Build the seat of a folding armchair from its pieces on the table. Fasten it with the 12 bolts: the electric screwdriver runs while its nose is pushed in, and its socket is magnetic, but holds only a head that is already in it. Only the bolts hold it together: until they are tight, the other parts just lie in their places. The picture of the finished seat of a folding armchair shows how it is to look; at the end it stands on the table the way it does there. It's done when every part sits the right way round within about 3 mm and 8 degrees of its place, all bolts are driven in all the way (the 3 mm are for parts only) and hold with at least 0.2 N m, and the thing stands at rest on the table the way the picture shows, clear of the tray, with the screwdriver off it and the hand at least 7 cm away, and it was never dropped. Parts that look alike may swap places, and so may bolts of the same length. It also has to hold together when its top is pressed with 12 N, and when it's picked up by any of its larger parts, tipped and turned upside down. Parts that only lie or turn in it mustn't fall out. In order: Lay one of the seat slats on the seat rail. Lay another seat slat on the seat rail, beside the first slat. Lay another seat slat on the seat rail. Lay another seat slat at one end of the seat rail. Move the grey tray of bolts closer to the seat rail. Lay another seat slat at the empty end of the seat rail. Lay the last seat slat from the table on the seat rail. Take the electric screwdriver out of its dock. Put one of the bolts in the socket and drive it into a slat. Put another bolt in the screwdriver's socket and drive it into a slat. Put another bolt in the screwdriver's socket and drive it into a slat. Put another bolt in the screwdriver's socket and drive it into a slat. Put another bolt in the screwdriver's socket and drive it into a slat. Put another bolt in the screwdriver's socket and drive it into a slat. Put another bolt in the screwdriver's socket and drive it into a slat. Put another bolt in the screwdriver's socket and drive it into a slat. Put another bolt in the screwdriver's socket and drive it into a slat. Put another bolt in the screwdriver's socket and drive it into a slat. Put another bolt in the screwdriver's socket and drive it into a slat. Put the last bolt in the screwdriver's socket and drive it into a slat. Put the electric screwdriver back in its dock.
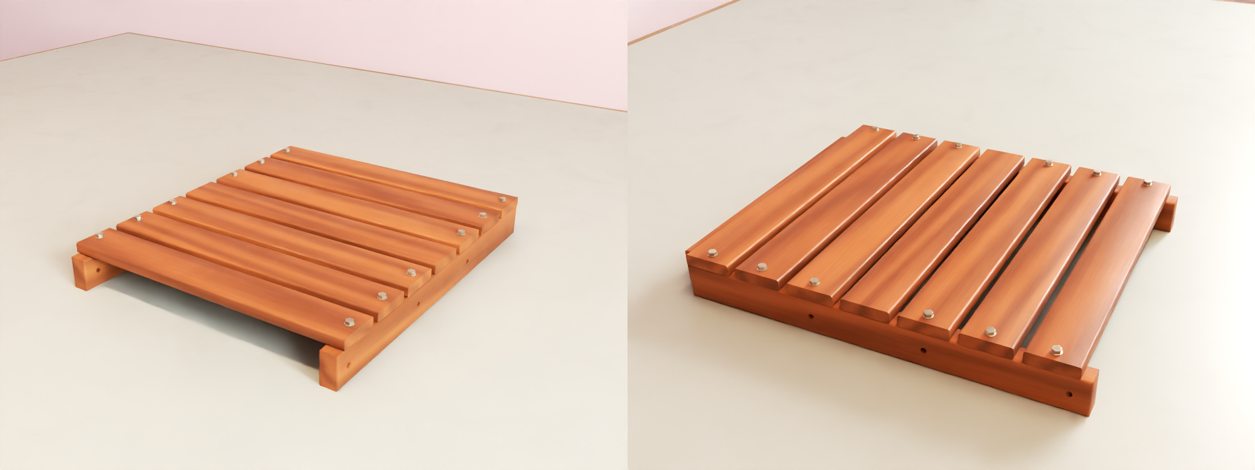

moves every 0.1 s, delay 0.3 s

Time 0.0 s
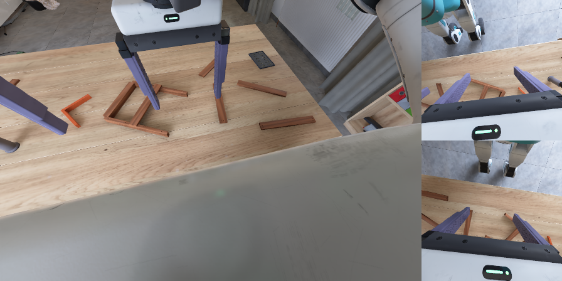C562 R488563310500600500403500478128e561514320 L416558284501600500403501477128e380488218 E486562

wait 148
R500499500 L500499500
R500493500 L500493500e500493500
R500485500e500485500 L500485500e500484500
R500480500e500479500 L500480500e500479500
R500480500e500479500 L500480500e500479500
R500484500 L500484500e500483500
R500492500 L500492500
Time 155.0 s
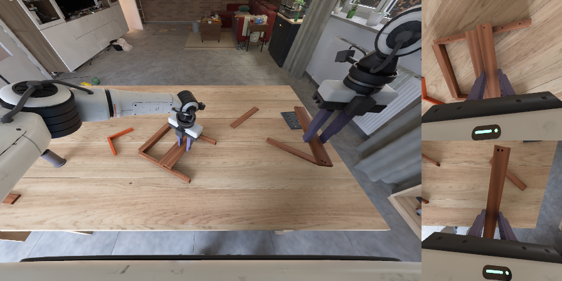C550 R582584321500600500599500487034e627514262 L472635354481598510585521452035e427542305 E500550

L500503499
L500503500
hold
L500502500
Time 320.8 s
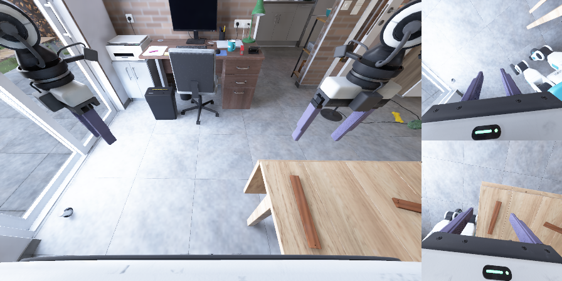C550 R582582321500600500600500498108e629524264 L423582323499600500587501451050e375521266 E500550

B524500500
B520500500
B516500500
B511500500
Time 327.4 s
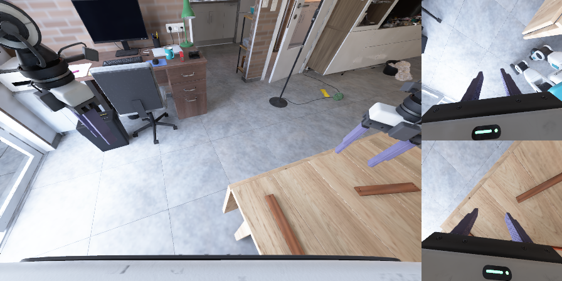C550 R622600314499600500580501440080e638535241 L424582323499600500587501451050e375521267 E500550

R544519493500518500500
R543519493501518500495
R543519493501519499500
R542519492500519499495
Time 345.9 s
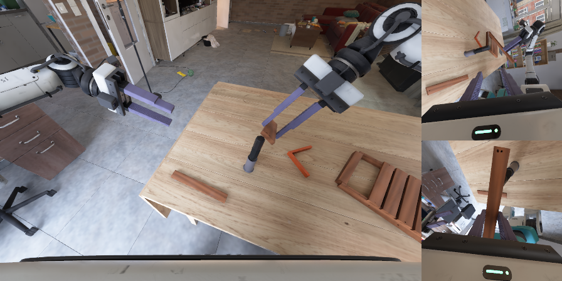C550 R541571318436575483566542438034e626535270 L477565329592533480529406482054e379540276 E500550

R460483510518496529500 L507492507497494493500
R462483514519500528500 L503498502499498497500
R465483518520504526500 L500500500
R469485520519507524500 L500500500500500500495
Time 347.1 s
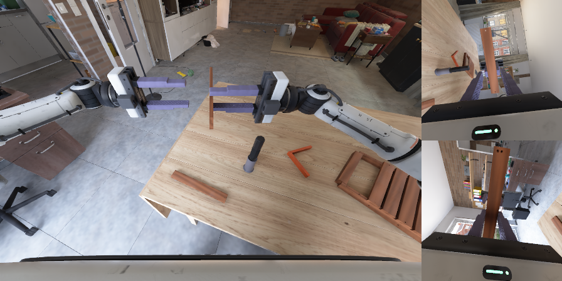C550 R502556333400500501500600499034e617564275 L486555339600500498500400501052e380549276 E500550

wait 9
L502500500500500500503
L509500502
L517501503500500500496
L524501505
L526501504
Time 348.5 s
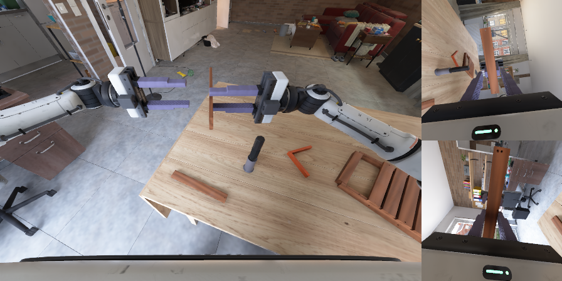C550 R502557333400500501500600499034e617564275 L487555339600500498500400501052e380549276 E500550

L522500503e510498511
L516500501
L511500500
L507501500
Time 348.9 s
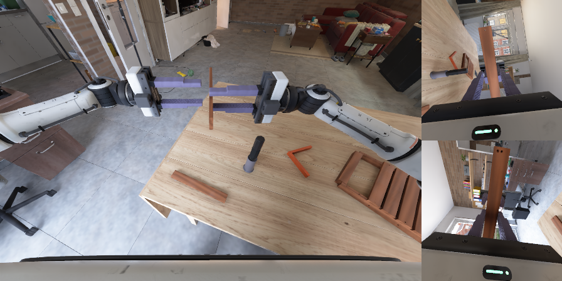C550 R502557333400500501500600499034e617564275 L498556341600500498500400501048e385550281 E500550

L504501500
L503500500
L502500500
L502500500
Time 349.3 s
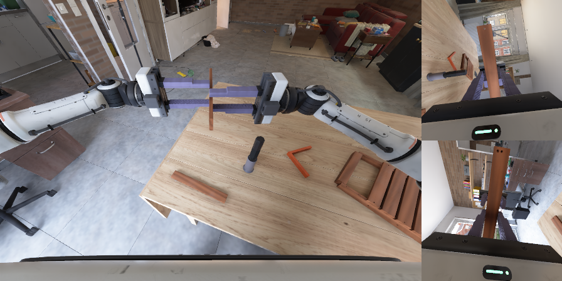C550 R502557333400500501500600499034e617564275 L502556341600500498500400501048e387550284 E500550

hold
L501500499
L501500499500500500460
L500500500500500500460
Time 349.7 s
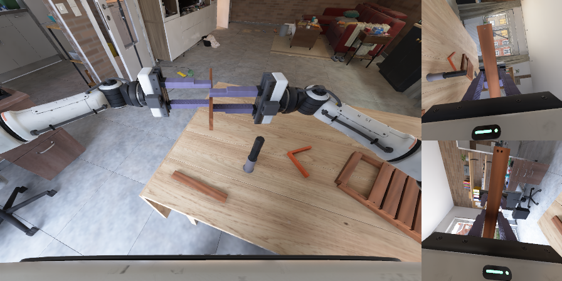C550 R502557333400500501500600499034e617564275 L503556341600500498500400501048e388551284 E500550

L500500500500500500460
hold
L500500500500500500490
L500500500500500500490
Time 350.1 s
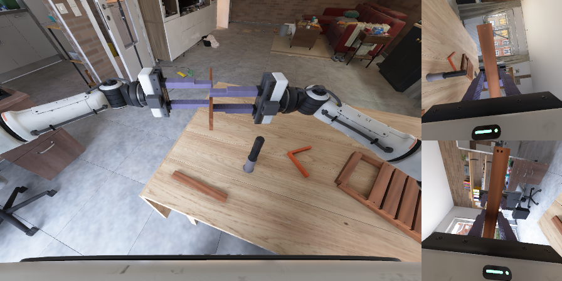C550 R502557333400500501500600499034e617564275 L503556341600500498500400501042e388551284 E500550

L500500500500500500490
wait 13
R500500500501500500517
hold
hold
hold
hold
hold
R502500500
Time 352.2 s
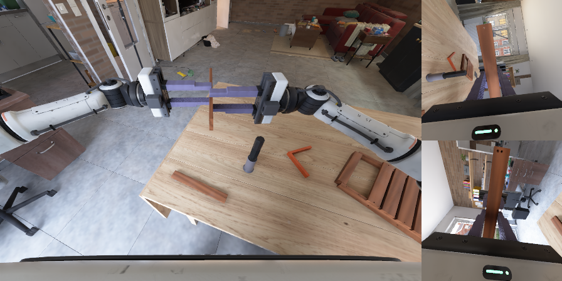C550 R502557333400500501500600500034e617564275 L503556341600500498500400500035e388551284 E500550

R506500500
R513500500
R522500500
R529500500
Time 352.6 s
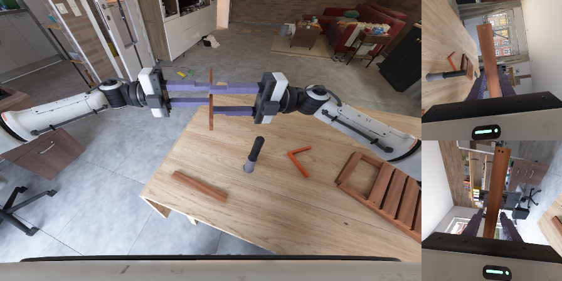C550 R502557333400500501500600500051e617564275 L503556341600500498500400501035e388551284 E500550

R530500500
R527501500
R520500500
R512499500
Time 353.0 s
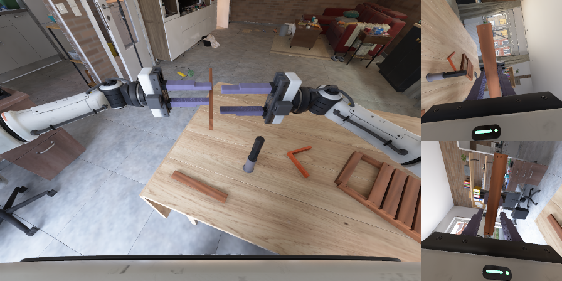C550 R511557333400500501500600500051e621563270 L503556341600500498500400501035e388551284 E500550

R505500500
hold
hold
hold
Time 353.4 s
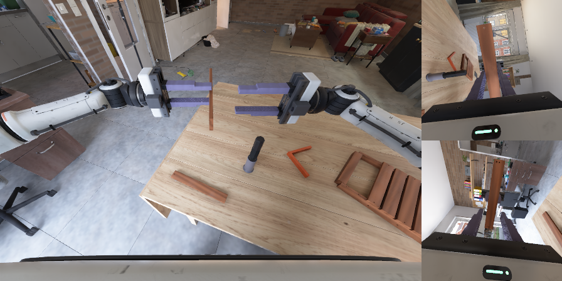C550 R520557333400500501500600500051e624562266 L503556341600500498500400501035e388551284 E500550

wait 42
R499500499 L499501499500501501500
R496500496 L494504495503503504500
R491501492 L488508490508506508500
R481505484501498498500 L479514482513510513500
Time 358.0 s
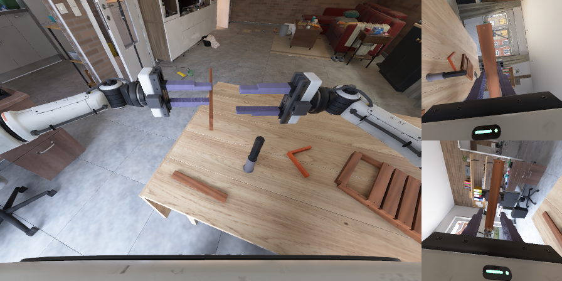C550 R520557333400500501500600500051e624562266 L503556341600500498500400501035e388551284 E500550

R473512477503494495500 L471520477517514518500
R471523472506487489500 L465522476518515521500
R474533469508481483500 L461524477518515523500
R479539471511479479500 L457525481517515525500
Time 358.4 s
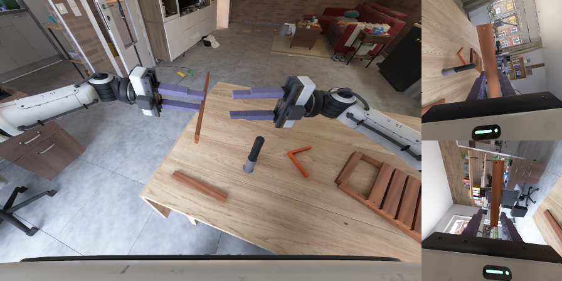C550 R514559327400502499502600501051e624562266 L496561335598516488514402484035e386546283 E500550

R483542473513478478500e478485532 L454524485515514526500
R488544477513479477500 L451522489514513527500e495477492
R493544481514480476500 L448520493514511527500
R497542487516482476500 L446517494513509526500
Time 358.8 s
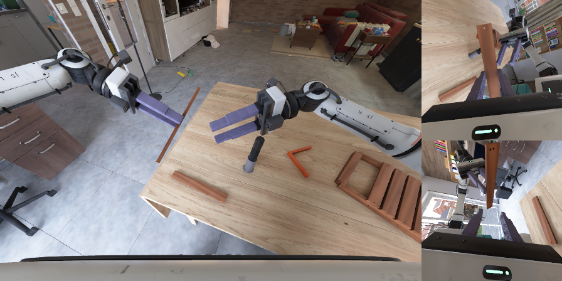C550 R503574315408530473526595519051e617560276 L478572326581554477539421453035e382537279 E500550

R499541493518483476500 L445515494511508526500
R500539498519483476500 L446511496511506527500
R501536504520485477500 L447507499510504526500e495486488
R501532509521487478500 L449503501509503525500
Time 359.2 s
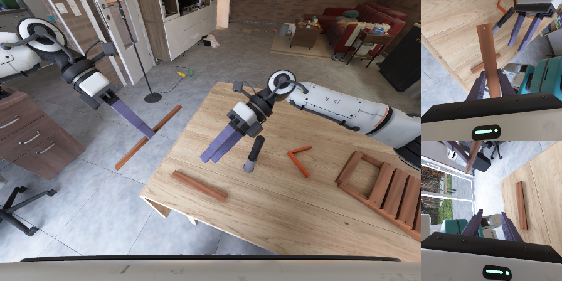C550 R500592308437567461546573550051e606552289 L455580322550585482556452432035e378528274 E500550

R500529513522487478500 L453500501508502522500
R495529514523488479500 L465500500506502517500
R489531512522490481500 L477501500504501511500
R483532503515494488500 L489501501502500506500
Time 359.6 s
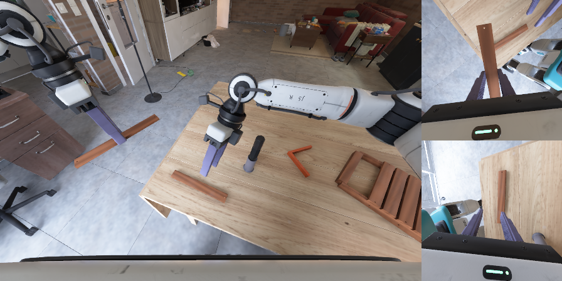C550 R501607310474593475551535578051e591544299 L432582322514599494564487424035e375523269 E500550

R479530494507497495500
R482524491
R488516493
R494508496
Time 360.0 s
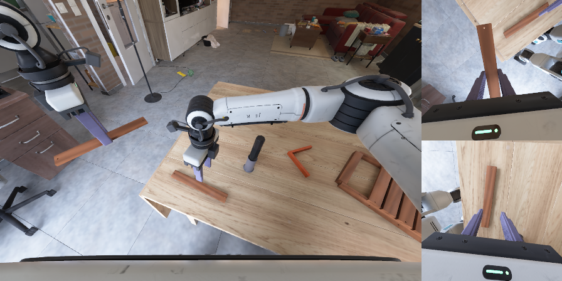C550 R496619314498600498545502589051e571540305 L423582323500600500564500423035e374522266 E500550

R498502498500500500500
hold
hold
hold
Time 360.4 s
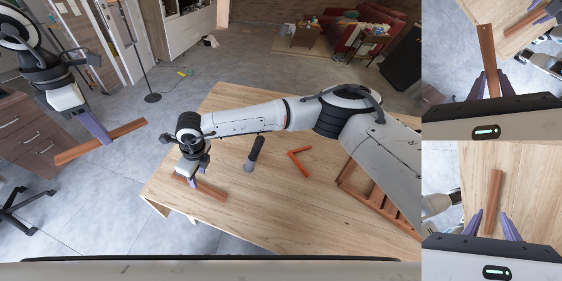C550 R490627311500600500544500590051e564544305 L423582323499600500564500423035e374522266 E500550

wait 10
R500500500500500500503
R500506501
R499513501500500500497
R497521500
R496527501
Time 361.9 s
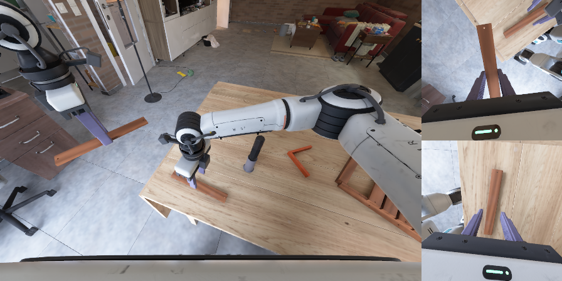C550 R490627311500600500544500590051e563544305 L424582323500600500564500423035e374522266 E500550

R498525500500500500507
R499519501
R500513501
R500508500
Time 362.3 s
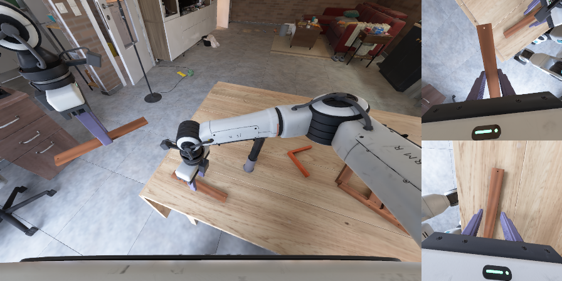C550 R489636311500600499545500590051e561549304 L424582323499600500564500423035e374522266 E500550

R500505500
R500503500
R500502500
R500502500
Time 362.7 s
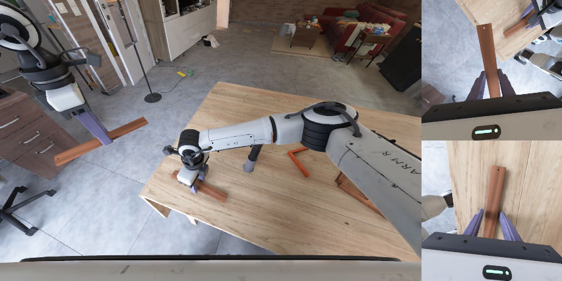C550 R489642312500600500545500590048e560553304 L424582323500600500564500423035e374522266 E500550

R501502499
hold
R500501500
R500500500500500500460
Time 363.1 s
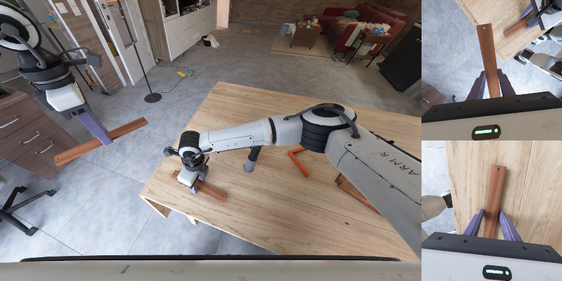C550 R489643312500600500545500589048e560553303 L424582323500600500564500423035e374522266 E500550

R500500500500500500460
R500500501500500500460
R500500501500500500462
R500500500
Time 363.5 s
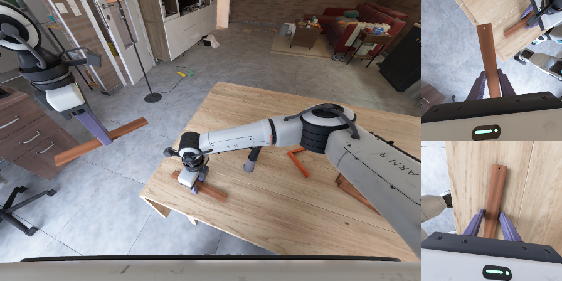C550 R489644311500600500545500590048e560554303 L424582323500600500564500423035e374522266 E500550

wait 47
R500499500
R500491499
R500481500
R500472500
R500464501e504477503
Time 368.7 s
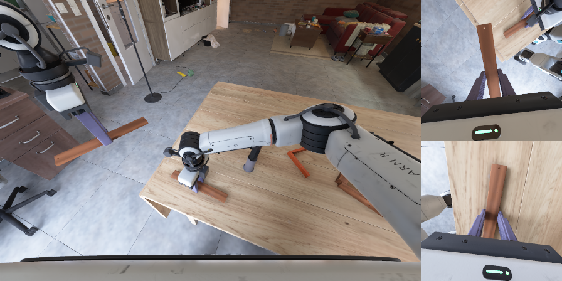C550 R489643311500600500545500590035e560553303 L424582323500600500564500423035e374522266 E500550

R501457500
R500452500
R500451499
R501450499
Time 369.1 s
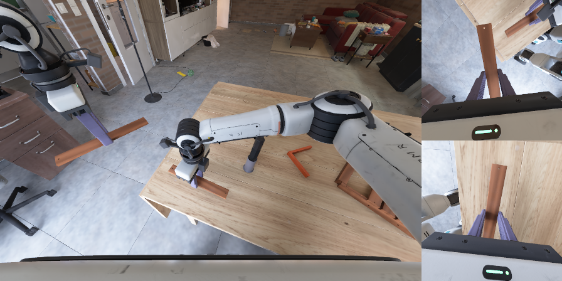C550 R489630312499600500545500589035e562547304 L424583323500600500564500423035e374523266 E500550

R500449500
R500449501
R503450500497502500500
R508455497492505501500
